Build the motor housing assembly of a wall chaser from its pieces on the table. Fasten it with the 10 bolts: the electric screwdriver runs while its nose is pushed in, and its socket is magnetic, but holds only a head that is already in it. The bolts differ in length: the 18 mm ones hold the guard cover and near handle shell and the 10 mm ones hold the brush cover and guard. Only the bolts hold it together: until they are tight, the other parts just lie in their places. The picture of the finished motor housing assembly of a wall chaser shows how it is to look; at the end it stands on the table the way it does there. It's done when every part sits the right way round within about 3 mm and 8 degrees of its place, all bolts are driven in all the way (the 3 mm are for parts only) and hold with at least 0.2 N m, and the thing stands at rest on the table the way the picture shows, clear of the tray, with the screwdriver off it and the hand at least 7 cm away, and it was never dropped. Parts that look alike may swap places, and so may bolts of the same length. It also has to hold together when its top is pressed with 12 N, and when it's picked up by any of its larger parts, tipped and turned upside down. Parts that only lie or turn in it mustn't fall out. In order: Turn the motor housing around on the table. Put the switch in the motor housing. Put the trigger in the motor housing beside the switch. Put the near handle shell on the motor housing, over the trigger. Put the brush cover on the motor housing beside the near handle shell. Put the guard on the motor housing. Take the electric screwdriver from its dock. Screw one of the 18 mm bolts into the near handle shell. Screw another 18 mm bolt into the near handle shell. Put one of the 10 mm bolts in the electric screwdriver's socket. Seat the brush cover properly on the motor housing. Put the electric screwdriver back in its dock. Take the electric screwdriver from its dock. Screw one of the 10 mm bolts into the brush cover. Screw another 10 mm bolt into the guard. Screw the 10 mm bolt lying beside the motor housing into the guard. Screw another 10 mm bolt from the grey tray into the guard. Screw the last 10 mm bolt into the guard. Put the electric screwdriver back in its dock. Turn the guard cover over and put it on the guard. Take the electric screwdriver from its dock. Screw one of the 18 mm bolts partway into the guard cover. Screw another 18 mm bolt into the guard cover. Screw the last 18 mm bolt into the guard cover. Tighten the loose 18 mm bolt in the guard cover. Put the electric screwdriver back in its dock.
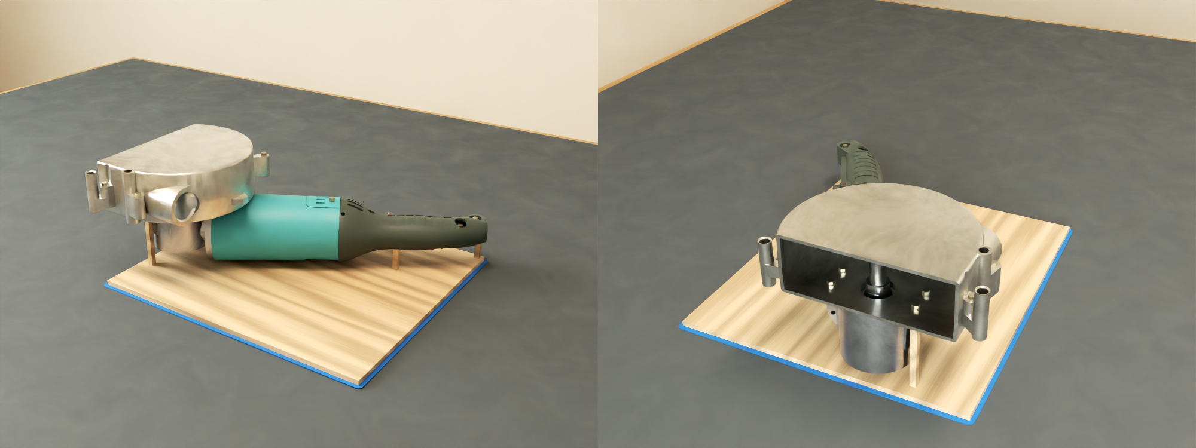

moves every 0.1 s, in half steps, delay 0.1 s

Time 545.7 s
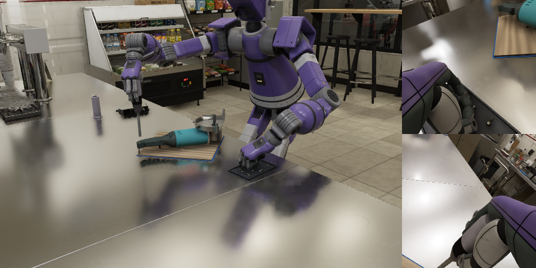C520 R440586585506600493482494402029t515524624i523567626m506568625r490543556e457562681 L539644553489595530595501531000t518461606i519449608m507455563r490457556e616599598

R591498492480512475500 L500466500
R601498491477512472500 L500454500
R605498491475512473500e501548527 L499446496503498501500
R606500493475512473500 L492456496515490507500
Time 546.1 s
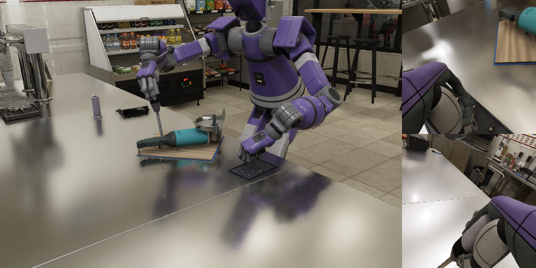C520 R459585583520595478473484405030t515523624i523567626m506568625r490543556e457571686 L539637552489595530595501531000t518461606i519449608m507455563r490457556e618597597

R608504492476512470500 L488474496529482515500
R605504491476512468500 L483488495534476517500
R604506492476512470500 L483496495534476517500
R606504493475512473500 L483498495535476519500
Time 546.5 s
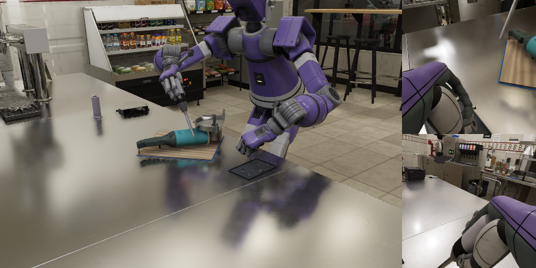C520 R482586580536584459460474412029t514523624i523567626m506568625r490543556e460583689 L536630552477587544591503542000t518461606i519449608m507455563r490457556e616597596

R601506491476512475500 L483498495534476517500
R579530490482510479500 L486498497531478516500
R552554491489506487500 L487500498527480516500
R533552490495502493500 L489500500524482513500
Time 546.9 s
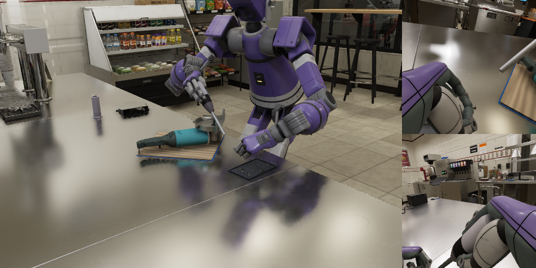C520 R503589578546567442447469421029t514523624i523567626m506568625r490543556e471598689 L532629551457569558581502558000t518461606i519449608m507455563r490457556e613600598

R520530486 L491500499518488508500
R511514490i499484495 L497500499508494505500t503487493
R504506494
L500500500
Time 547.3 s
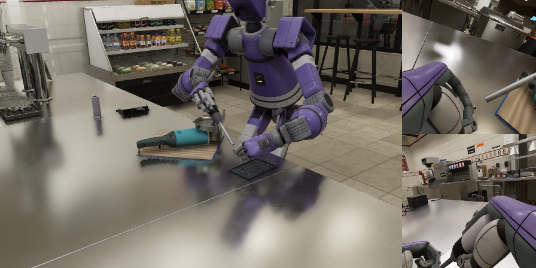C520 R509597575548565441445469422029t514523624i523567626m506569625r490543556e477604689 L530628551447557562575499566000t518461606i519449608m507455563r490457556e612603600

R500500500
hold
hold
hold
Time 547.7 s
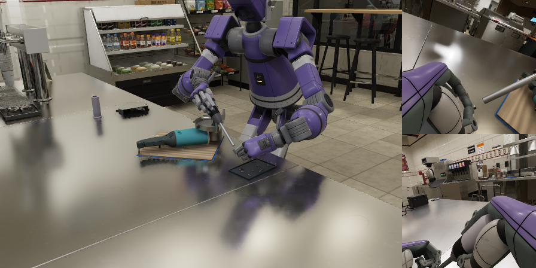C520 R509597575548565441445469422029t514524624i524567626m506569625r490543556e478605688 L530628551447557562575499566000t518461606i519449608m507455563r490457556e612603600

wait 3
Rt505530490
hold
Ri497483494m500488495
hold
hold
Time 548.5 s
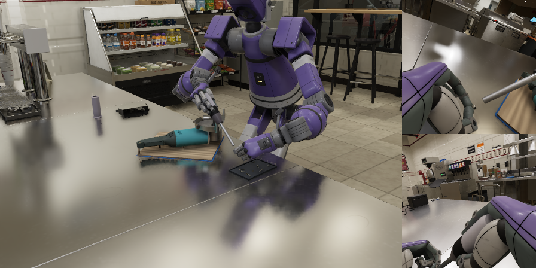C520 R509597575548565441445469422029t514523624i524567626m506568624r490543556e478605688 L530628551447557562575499566000t518461606i519449608m507455563r490457556e612603600

Ri497484495m500489496
hold
Ri498484495
hold
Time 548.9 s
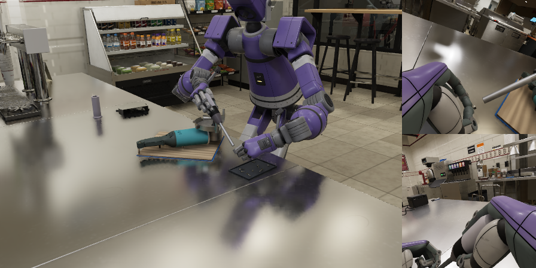C520 R509597575548565441445469422029t515523625i523567626m506568624r490543556e478605688 L530628551447557562575499566000t518461606i519449608m507455563r490457556e612603600

hold
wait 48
R503498501
R506498500e499496498
R510500498
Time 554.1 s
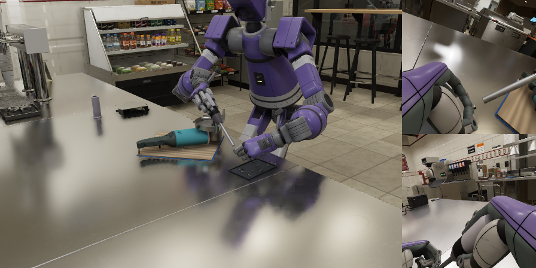C520 R509597575548565441445469422029t515523625i524567626m506568624r490543556e478605688 L530628551447557562575499566000t518461606i519449608m507455563r490457556e612603600

R511500496
R511502496
R508502497 L500498500
hold
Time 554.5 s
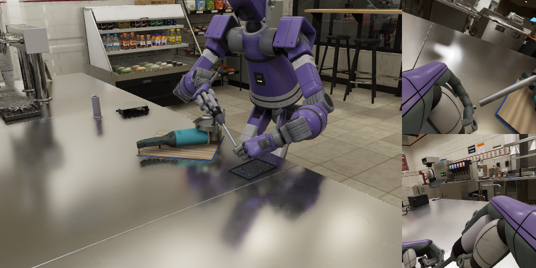C520 R512598574548565441445469422029t515523625i524567626m506568624r490543556e479605687 L530628551447557562575499566000t518461606i519449608m507455563r490457556e611602600

R502500499
hold
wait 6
Rt505531489
hold
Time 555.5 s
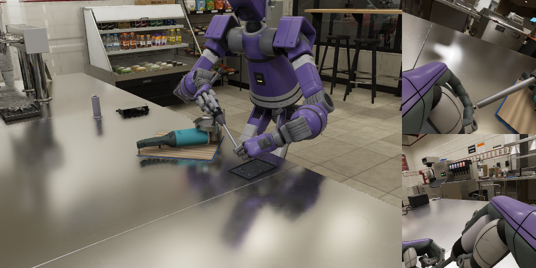C520 R512598574548565441445469422029t515523625i524567626m506568624r490543556e479605687 L530628551447557562575499566000t518461606i519449608m507455563r490457556e611602600

hold
hold
Rt503530490
hold
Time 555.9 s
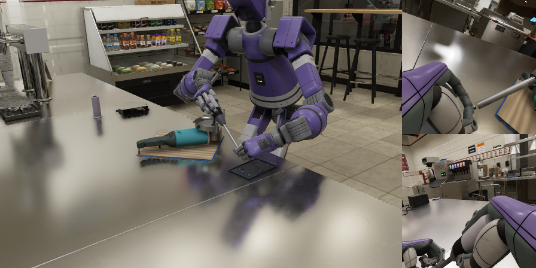C520 R512598574548565441445469422029t516524624i524567626m506568624r490543556e479605687 L530628551447557562575499566000t518461606i519449608m507455563r490457556e611602600

hold
Rt504531489
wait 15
Rt503530490
hold
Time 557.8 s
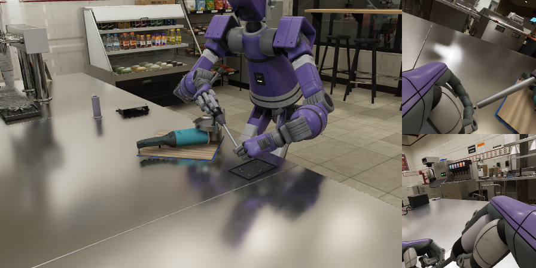C520 R512598574548565441445469422029t515524624i524567626m506568624r490543556e479605687 L530628551447557562575499566000t518461606i519449608m507455563r490457556e611602600

hold
Rt504531489
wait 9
R500500500
hold
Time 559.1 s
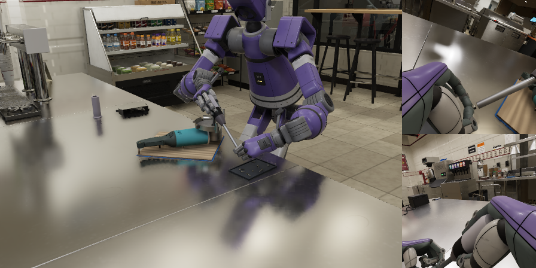C520 R512598574548565441445469422029t515524624i524567626m506568624r490543556e479605687 L530628551447557562575499566000t518461606i519449608m507455563r490457556e611602600

R501500497
R501500497
R503500497
R503502497
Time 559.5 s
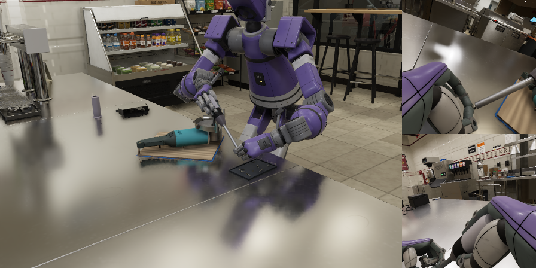C520 R512599573548565441445469422029t515524624i524567626m506568624r490543556e480605686 L530628551447557562575499566000t518461606i519449608m507455563r490457556e611602600

R503504497
R506506498
R507506495
R507508495
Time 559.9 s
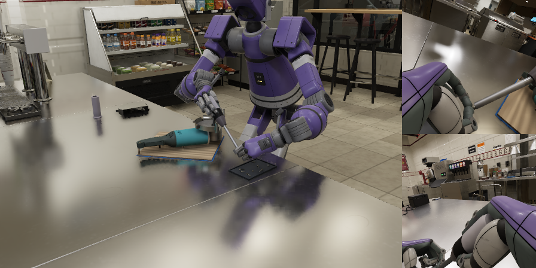C520 R513599573548565441445469422029t515524624i524567626m506569624r490543556e480605686 L530629551447558562575499566000t518461606i519449608m507455563r490457556e611602600

R507508495
R507510495t504530490
R507508495
R507506495
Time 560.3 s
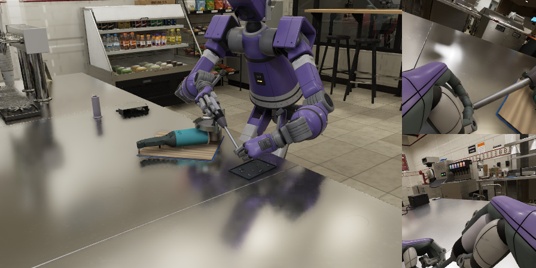C520 R513600572548565441445469422029t515524624i524567626m506569624r490543556e481606686 L530629551447558562575499566000t517461606i519449608m507455563r490457556e611602600

R506506493 L495496504t503488492
hold
hold
hold
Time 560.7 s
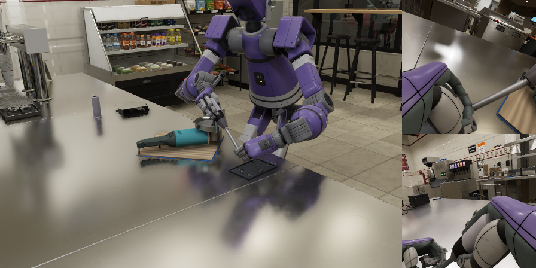C520 R514600571548565441445469422029t514524624i524567626m506569624r490543556e481606685 L530629551447558562575499566000t517461606i519449608m507455563r490457556e611602600

hold
Rt506530490
R502504499
R501500502 L495496504500500500500i502511492
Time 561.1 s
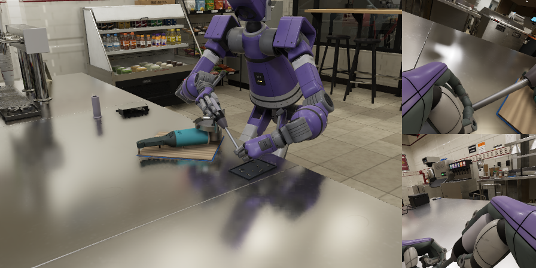C520 R514600571548565441446469422029t514524624i524567626m506569624r490543556e481606685 L530629551447558562575499566000t518461606i519449608m507455563r490457556e611602600

R501498502
R500498500
R500500500
hold
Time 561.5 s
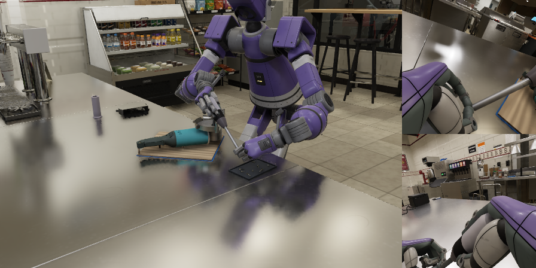C520 R513600572548565441445469422029t515524624i524567626m506569624r490543556e481606686 L530629551447558562575499566000t518461606i520449608m507455563r490457556e611602600

hold
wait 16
Li502511493
Lt501494497i501505497
Lt501500500i501500500
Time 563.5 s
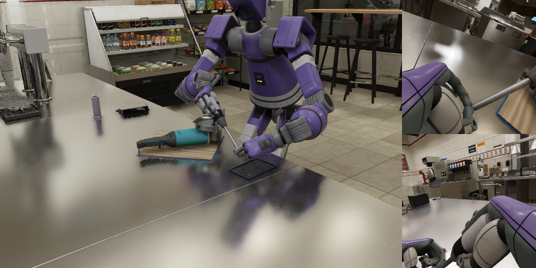C520 R513600572548565441445469422029t515524624i524567626m506569624r490543556e481606686 L530629551447558562575499566000t518461606i520449608m507455563r490457556e611602600

Rt504530490 Lt500501500i500499500
Lt499502500i499498500
Lt500503500i499497500
Lt500504500i499496500
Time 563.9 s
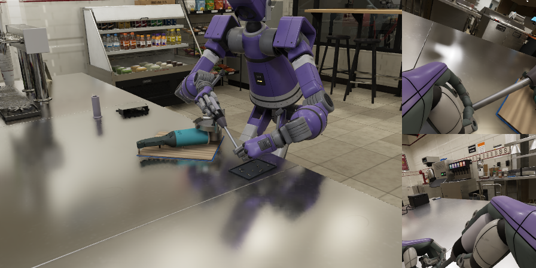C520 R513600572548565441445469422029t515524624i524567626m506569624r490543556e481606686 L530629551447558562575499566000t518462606i519447608m507455563r490457556e611602600

Lt500508501i499489500m500501505r500502504
Lt500506501i499488499m500502507r500503506
Lt500502500i499490499m500502508r500502508
Li499498500m499500506
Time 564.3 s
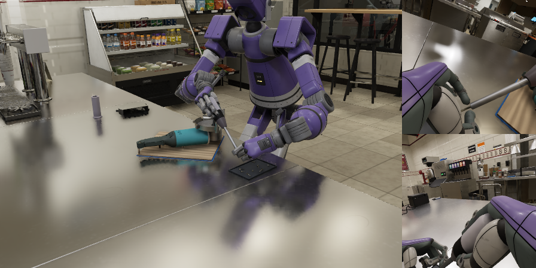C520 R513600572548565441445469422029t515524624i524567626m506569624r490543556e481606686 L530629551447557562575499566007t518469607i518437608m507456567r490459559e611603600

Li500503501m499499504r500500504
hold
hold
Lm500500501
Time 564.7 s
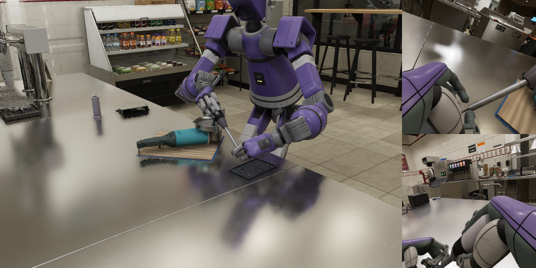C520 R513600572548565441445469422029t515524624i524567626m506569624r490543556e481606686 L530629551447558562575499566007t518468606i518437608m506456573r490460566e611603600

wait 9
Rt503530490
hold
hold
hold
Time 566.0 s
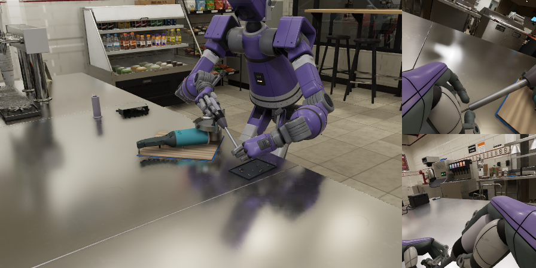C520 R513600572548565441445469422029t514524624i524567626m506569624r490543556e481606686 L530629551447558562575499566007t518468606i518437608m506456574r490460566e611603600

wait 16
Rt505530490
hold
hold
hold
